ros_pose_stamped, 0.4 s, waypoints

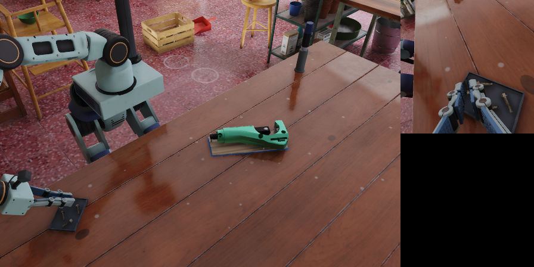R 306 -357 38, 8 72 -69, 99 -11 0, 11. Base. Camera 1043 -471 880, -56 49 -68, 66 75 0
pose: {position: {x: 0.3060, y: -0.3571, z: 0.0376}, orientation: {x: -0.684, y: -0.612, z: -0.296, w: 0.264}}
gripper: {position: 0.0107}
base: {forward: 0.0000, left: 0.0000, turn_left: 0.000}

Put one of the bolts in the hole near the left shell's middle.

pose: {position: {x: 0.3166, y: -0.3249, z: 0.0751}, orientation: {x: -0.746, y: -0.552, z: -0.259, w: 0.268}}
gripper: {position: 0.0060}
base: {forward: 0.0000, left: 0.0001, turn_left: 0.000}
